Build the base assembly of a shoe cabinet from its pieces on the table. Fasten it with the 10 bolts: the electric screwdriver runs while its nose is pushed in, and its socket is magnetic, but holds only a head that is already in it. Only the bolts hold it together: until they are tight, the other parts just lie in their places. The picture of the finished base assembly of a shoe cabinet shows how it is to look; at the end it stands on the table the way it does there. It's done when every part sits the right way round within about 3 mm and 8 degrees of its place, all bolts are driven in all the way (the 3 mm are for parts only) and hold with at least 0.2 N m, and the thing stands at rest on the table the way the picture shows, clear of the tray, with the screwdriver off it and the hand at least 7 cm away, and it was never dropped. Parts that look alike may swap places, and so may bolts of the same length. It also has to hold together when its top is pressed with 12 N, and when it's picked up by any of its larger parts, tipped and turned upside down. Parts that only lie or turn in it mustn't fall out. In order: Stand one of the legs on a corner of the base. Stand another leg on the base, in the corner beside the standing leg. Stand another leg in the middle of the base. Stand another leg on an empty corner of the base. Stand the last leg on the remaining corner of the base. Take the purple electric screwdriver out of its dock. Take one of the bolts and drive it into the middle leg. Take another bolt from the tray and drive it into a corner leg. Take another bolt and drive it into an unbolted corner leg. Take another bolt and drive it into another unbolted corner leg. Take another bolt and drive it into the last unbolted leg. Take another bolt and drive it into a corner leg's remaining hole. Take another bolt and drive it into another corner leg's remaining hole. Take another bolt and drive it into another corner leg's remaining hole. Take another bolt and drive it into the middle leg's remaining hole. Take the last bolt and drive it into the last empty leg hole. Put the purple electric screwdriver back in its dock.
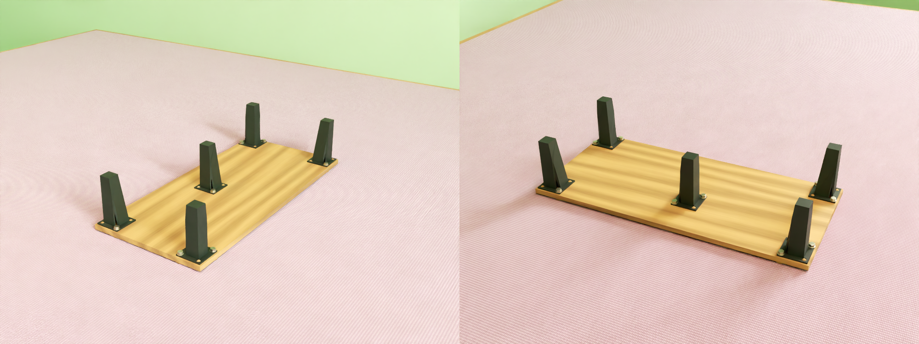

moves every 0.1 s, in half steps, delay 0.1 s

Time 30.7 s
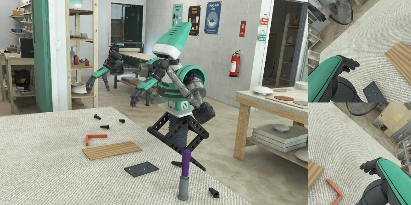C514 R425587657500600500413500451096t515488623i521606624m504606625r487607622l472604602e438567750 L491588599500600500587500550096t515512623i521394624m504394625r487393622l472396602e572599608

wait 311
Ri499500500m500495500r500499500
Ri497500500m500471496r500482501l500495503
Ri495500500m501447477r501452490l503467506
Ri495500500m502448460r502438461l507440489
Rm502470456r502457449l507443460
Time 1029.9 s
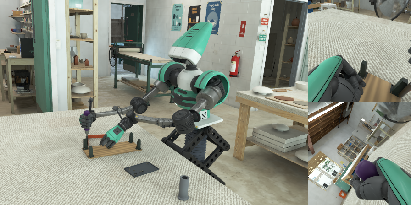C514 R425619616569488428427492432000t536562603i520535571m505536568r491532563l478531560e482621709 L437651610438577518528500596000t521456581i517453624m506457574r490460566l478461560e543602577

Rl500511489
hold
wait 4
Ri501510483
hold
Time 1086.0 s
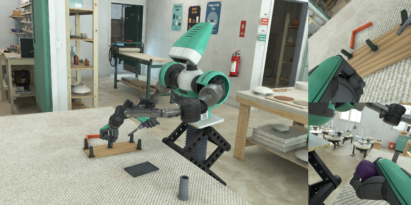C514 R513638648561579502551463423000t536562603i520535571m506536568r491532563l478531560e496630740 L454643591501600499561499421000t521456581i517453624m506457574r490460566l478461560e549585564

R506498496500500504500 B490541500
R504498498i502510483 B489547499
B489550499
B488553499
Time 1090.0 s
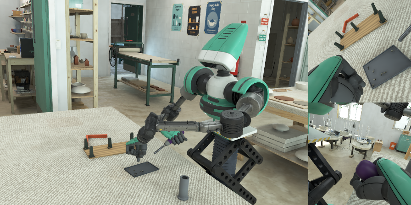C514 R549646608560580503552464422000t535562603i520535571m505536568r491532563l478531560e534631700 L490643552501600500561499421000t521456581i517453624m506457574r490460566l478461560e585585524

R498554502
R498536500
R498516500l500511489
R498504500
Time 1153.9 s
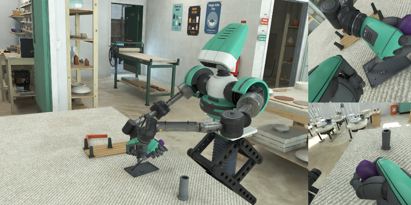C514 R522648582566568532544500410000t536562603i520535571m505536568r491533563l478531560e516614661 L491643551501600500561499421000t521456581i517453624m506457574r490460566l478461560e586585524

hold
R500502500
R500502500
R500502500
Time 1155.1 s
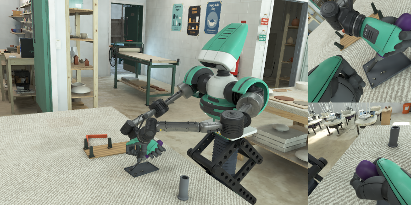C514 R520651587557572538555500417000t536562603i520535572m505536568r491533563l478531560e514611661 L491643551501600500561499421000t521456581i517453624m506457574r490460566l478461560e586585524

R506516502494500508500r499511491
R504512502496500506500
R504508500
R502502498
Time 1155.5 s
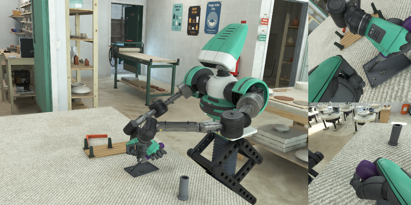C514 R520655587552578535555501417000t536562603i520535571m505536568r491532563l478531560e513613665 L491643551501600500561499421000t521456581i517453624m506457574r490460566l478461560e586585524

R500500498
Rm501509489l500510488
hold
hold
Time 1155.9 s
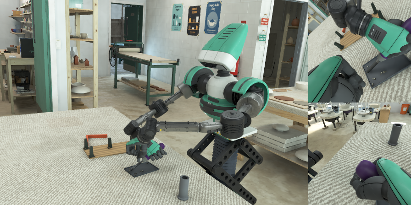C514 R520655587551579535555501417000t536562603i520535571m505536568r491532563l478531560e513613665 L491643551501600500561499421000t521456581i517453624m506457574r490460566l478461560e586585524

hold
hold
Rr499512492
hold
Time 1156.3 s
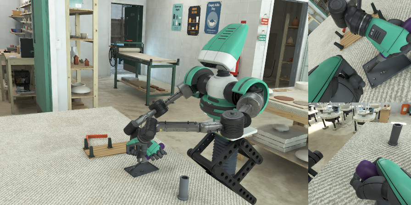C514 R520655587551579535555501417000t536562603i520535571m506536568r491532563l478531560e513613665 L491643551501600500561499421000t521456581i517453624m506457574r490460566l478461560e586585524

Rl500511489
hold
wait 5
R498500502504498500500
R494500508514492508500
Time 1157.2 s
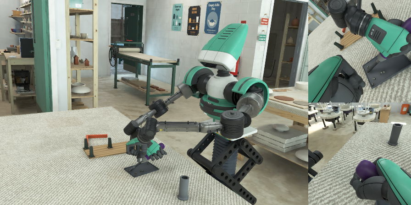C514 R520655587551579535555501417000t536562603i520535572m506536568r491532563l478531560e513612665 L491643551501600500561499421000t521456581i517453624m506457574r490460566l478461560e586585524

R492500510520486513500
R494500506516490509500
R500500500502498500500
R506500496488508490500m500509488
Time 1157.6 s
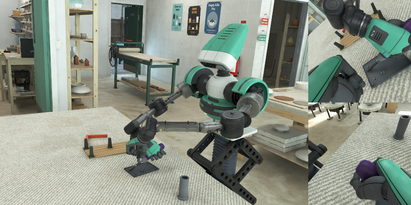C514 R519656589543578546560513421000t536562603i520535572m506536568r491532563l478531560e512610661 L491643551501600500561499421000t521456581i517453624m506457574r490460566l478461560e586585524

R508500492475516485500
R510500488471520483500
R508500488475518485500
R504500494486510490500l499510489
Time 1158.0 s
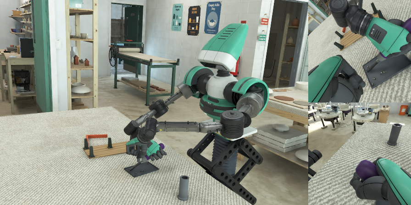C514 R521656587552580530553497415000t536562603i520535571m505536568r491532563l478531560e514614667 L491643551501600500561499421000t521456581i517453624m506457574r490460566l478461560e586585524

R502498500498502496500
R498498506514492506500
R496498510522486509500
R500498510516490507500
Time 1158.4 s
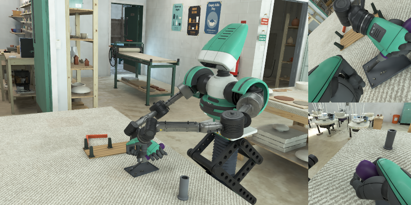C514 R521656586554580527551494414000t536562603i520535571m505536568r491532563l478531560e514615668 L491643551501600500561499421000t521456581i517453624m506457574r490460566l478461560e586585524

R508500510504496504500e494494506
R521502515496500508500
R529502519492500512500
R531502517492500514500
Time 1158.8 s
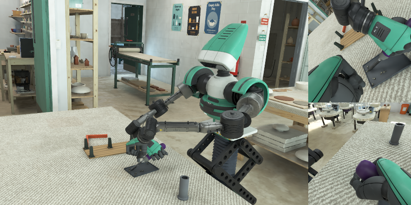C514 R523656589547582533555502416000t536562603i520535571m505536568r491532563l478531560e513614671 L491643551501600500561499421000t521456581i517453624m506457574r490460566l478461560e586585524

R524500509494500510500
R514498504496500506500
Rm501509488
hold
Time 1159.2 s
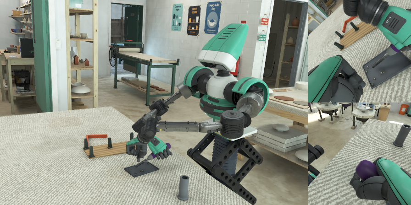C514 R527657591542585530555503416000t536562603i520535571m505536568r491532563l478531560e514616675 L491643551501600500561499421000t521456581i517453624m506457574r490460566l478461560e586585524

R500498500l500511489
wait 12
Rr498511491
hold
hold
hold
hold
hold
hold
hold
Rr499512492
hold
hold
Rl499510488
hold
hold
hold
hold
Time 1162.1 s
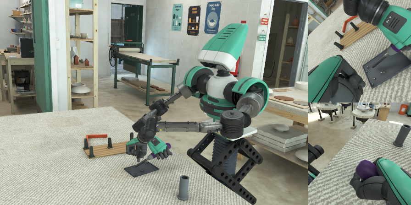C514 R527657591542585530555503416000t535562603i519535571m505536568r491532563l478531560e514616675 L491643551501600500561499421000t521456581i517453624m506457574r490460566l478461560e586585524

hold
hold
hold
hold
hold
hold
Ri501510483l500511489
hold
hold
hold
Ri502510483
hold
hold
Rr499511491
hold
Rm501509489
hold
hold
hold
hold
Rl500510488
Rr499512492
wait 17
Rm500509488
hold
Ri502510483
hold
hold
hold
Rl500511489
R506494502
R514492506498500500500
R529492517490500496500
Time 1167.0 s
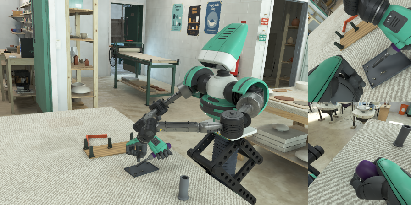C514 R528657591542585530555503416000t535562603i520535571m505536568r491533563l478532560e514616675 L491643551501600500561499421000t521456581i517453624m506457574r490460566l478461560e586585524

R543498531482500491500
R552502544475500485500
R554502552471500483500l499510489
R554502554471500483500m501509488
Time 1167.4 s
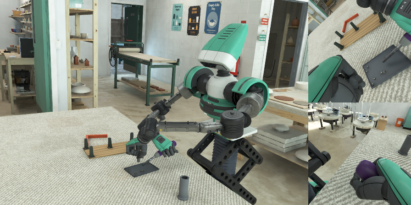C514 R537657598549585519554487417000t535562603i520535571m505536568r491533563l478532560e517620686 L491643551501600500561499421000t521456581i517453624m506457574r490460566l478461560e586585524

R554504552473500483500
R545504543477500485500e530508561
R533504531484500489500
R517500517
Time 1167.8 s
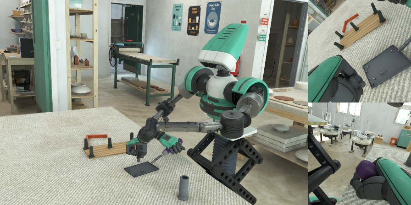C514 R548657607558581504552466421000t535562603i520535571m505536568r491533563l478531560e525623701 L491643551501600500561499421000t521456581i517453624m506457574r490460566l478461560e586585524

R506500506496498498500
hold
R500498500500500500500
Rr498511491
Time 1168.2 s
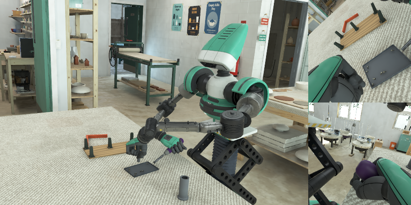C514 R549658608560580502552463423000t535562603i520535571m505536568r491533563l478531560e526623704 L491643551501600500561499421000t521456581i517453624m506457574r490460566l478461560e586585524

hold
hold
hold
hold
Rl500511488
Rr499512491
hold
hold
Rm501509489
Rr499512492
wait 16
Rl499511489
hold
hold
hold
hold
hold
hold
hold
hold
hold
hold
hold
hold
hold
Rr499511491
hold
hold
hold
hold
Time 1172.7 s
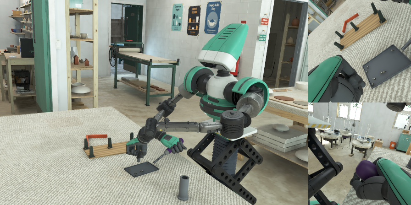C514 R549658608560580502551463422000t535562603i520535571m506536568r490532563l478531560e526623704 L491643551501600500561499421000t521456581i517453624m506457574r490460566l478461560e586585524

hold
hold
hold
Rl500510488
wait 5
Rr498512492
hold
Rl500511489
hold
Rm500509488
L498506502
L492516506
Rr499512492 L486538514
R500498500 L481558523498500502500
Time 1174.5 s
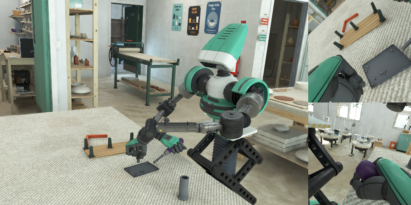C514 R549658608560580502551463422000t535562603i520535571m505536568r490532563l478532560e526623704 L490645552501600500561499421000t521456581i517453624m506457574r490460566l478461560e585586524

L485564523
L489556518
L496540512e488512514
L498526508
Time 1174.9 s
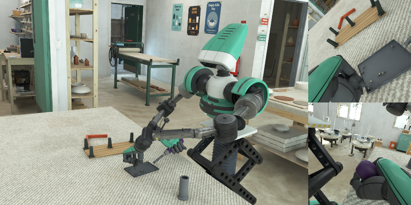C514 R549658608560580502551463422000t535562603i520535571m505536568r491533563l478532560e526623704 L487658556500600499561499421000t521456581i517453624m506457574r490460566l478461560e580592530

L502514504
L506512504
Rm501509489 L506506506
L506506506
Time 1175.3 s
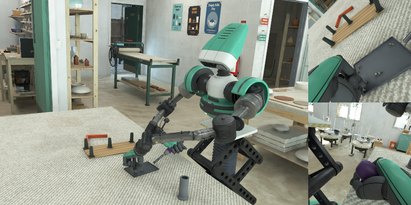C514 R549658608560580502551463422000t535562603i520535571m505536568r491533563l478532560e526623704 L487661557500600499561499421000t521456581i517453624m506457574r490460566l478461560e581593530

L504502506
L502500504
Rr499511491 L500498504
hold
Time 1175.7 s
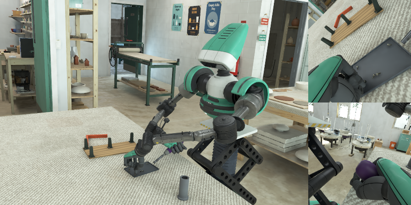C514 R549658608560580502551463422000t535562603i520535571m505536568r491533563l478532560e526623704 L488662558500600499561499421000t521456581i517453624m506457574r490460566l478461560e581593530

Rl499510489 L500492500
L500482498
L502462490
L505444480
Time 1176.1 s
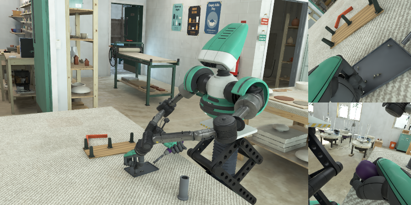C514 R549658608560580502551463422000t535562603i520535571m505536568r491532563l478531560e526623704 L488660558500600499561499421000t521456581i517453624m506457574r490460566l478461560e581592529

L507432472
L509430468
L509442474e509470484
L507460484
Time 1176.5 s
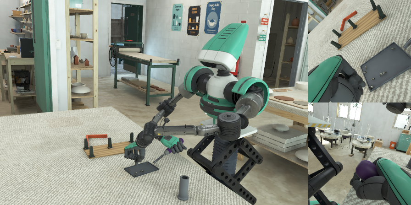C514 R549658608560580502551463422000t535562603i520535571m505536568r491532563l478531560e526623704 L489646552500600499561499421000t521456581i517453624m506457574r490460566l478461560e584586525

L504480492
hold
Rr499512492
hold
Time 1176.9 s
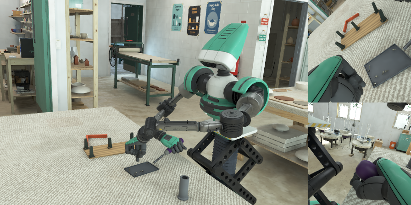C514 R549658608560580502551463422000t535562603i520535571m505536568r491532563l478531560e526623704 L490643550500600499561499421000t521456581i517453624m506457574r490460566l478461560e585585524

hold
hold
Rm501509488
Rl500511488
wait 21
Rr498511491
hold
hold
hold
hold
Rl499511489
hold
hold
Rr499512492
hold
hold
hold
hold
hold
hold
hold
hold
Ri502510482m500509489
hold
hold
hold
Rl500511488
hold
Rm501509489
hold
Ri502510483
hold
hold
hold
hold
hold
Rr499512491
hold
hold
hold
hold
hold
Rr499512492
R500496498
R496492488502502500500
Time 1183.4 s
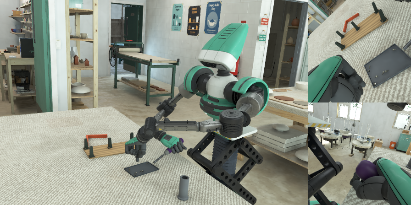C514 R549658608560580502551463422000t536562603i520535571m505536568r491532563l478531560e526623704 L490643550500600499561499421000t521456581i517453624m506457574r490460566l478461560e585585524

R487486474506504498500l499510489
R476478451510508494500
R468470433512512492500
R463466423514514490500
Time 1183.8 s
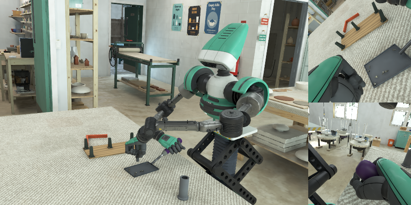C514 R546654601564577504546466418000t536562603i520535571m505536568r491532563l478531560e525624699 L490643551500600499561499421000t521456581i517453624m506457574r490460566l478461560e585585524

R463468423514514490500
R461468425514514488500
R464468427512514488500
R468474435510512490500
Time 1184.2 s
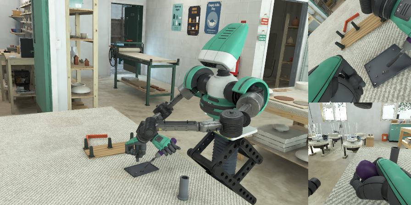C514 R538648585572570505535471411000t536562603i520535571m505536568r491532563l478531560e521623683 L490643550500600499561499421000t521456581i517453624m506457574r490460566l478461560e585585524

R476486449508510494500
R483502469504508498500l500511489
R488512486
R490514498
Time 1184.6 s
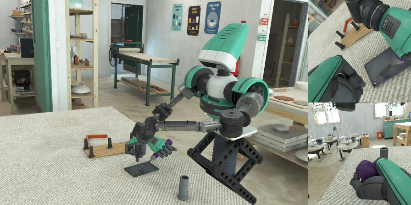C514 R533646576576565504528474408000t536562603i520535571m505536568r491532563l478531560e519621673 L490643550500600499561499421000t521456581i517453624m506457574r490460566l478461560e585585524

R492510500500500502500
hold
hold
R500500500
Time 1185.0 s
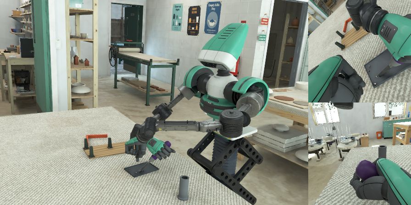C514 R532648576575566504528474408000t536562603i520535571m505536568r491533563l478531560e520621671 L490643550500600499561499421000t521456581i517453624m506457574r490460566l478461560e585585524

hold
hold
hold
hold
hold
hold
Rr498511491
hold
hold
hold
hold
hold
hold
hold
Rr499512492
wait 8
Ri502510484
hold
hold
Rm501509488
Rl499510488
hold
hold
hold
hold
hold
hold
Rl500511489
hold
hold
Rr499511491
hold
hold
hold
hold
hold
Rr499512492
hold
Ri501510483
hold
hold
hold
hold
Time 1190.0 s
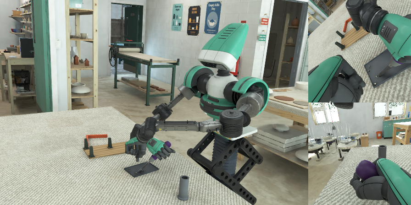C514 R532648575575566504528474408000t535562603i519535571m506536568r491532563l478531560e520621671 L490643550500600499561499421000t521456581i517453624m506457574r490460566l478461560e585585524

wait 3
R498496500i502510483
R496494498500502500500
R494494498
R494492498e492494498
R492492498
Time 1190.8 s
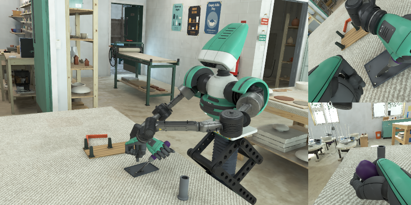C514 R531648575576565504527474407000t535562603i520535571m506536568r491532563l478531560e520621671 L490643550500600499561499421000t521456581i517453624m506457574r490460566l478461560e585585524

R492496498
R492496498
R494498498
R494498498
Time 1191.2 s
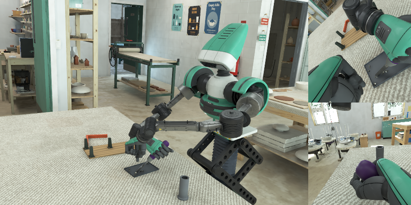C514 R529647575576565504527474407000t535562603i520535571m506536568r491532563l478531560e519620671 L490643550500600499561499421000t521456581i517453624m506457574r490460566l478461560e585585524

R496502498
R496502496m501509489
R496504498
R494502502500496502500
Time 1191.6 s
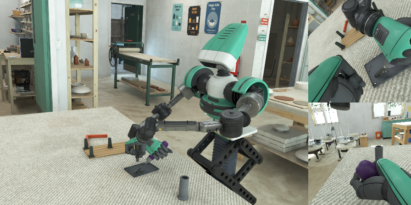C514 R528648574576565504527474407000t535562603i520535571m506536568r491532563l478531560e518620669 L490643550500600499561499421000t521456581i517453624m506457574r490460566l478461560e585585524

R488502510500490502500
R488506514498488504500
R494510512496492506500
R500514508496494510500
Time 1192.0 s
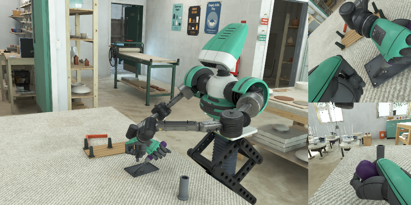C514 R526649576573568507534473410000t535562603i520535571m506536568r491532563l478531560e518619668 L490643550500600499561499421000t521456581i517453624m506457574r490460566l478461560e585585524

R502518504494498512500
R502516502494500512500
R502514500494500510500
R500510500496500508500
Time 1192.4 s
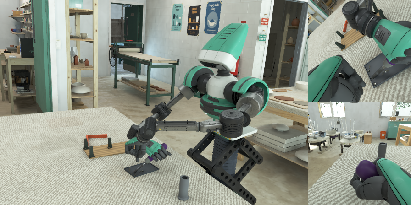C514 R527653577568573506537473411000t535562603i520535571m506536568r491532563l478531560e518619669 L490643550500600499561499421000t521456581i517453624m506457574r490460566l478461560e585585524

R500506500
hold
R498498498
hold
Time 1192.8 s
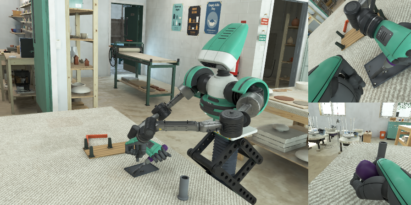C514 R526654577566575505538473412000t535562603i520535571m506536568r491532563l478531560e518620670 L490643551500600499561499421000t521456581i517453624m506457574r490460566l478461560e585585524

R498498500r498511491
hold
hold
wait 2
Rm500509489
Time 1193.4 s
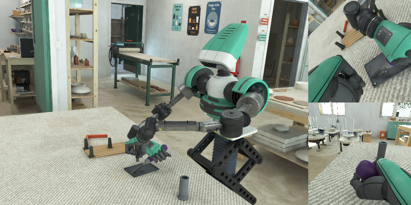C514 R526654577566575505538473412000t535562603i520535571m506536568r490532563l478531560e518620670 L490643550500600499561499421000t521456581i517453624m506457574r490460566l478461560e585585524

Ri502510484
hold
Rr499512492
hold
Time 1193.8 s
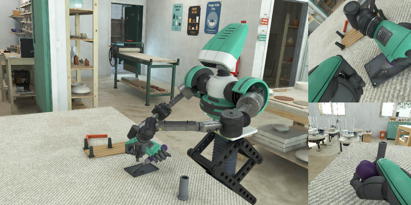C514 R526654577566575505538473411000t535562603i520535571m505536568r490532563l478531560e518620670 L490643551500600499561499421000t521456581i517453624m506457574r490460566l478461560e585585524

hold
hold
hold
R498500502502498502500
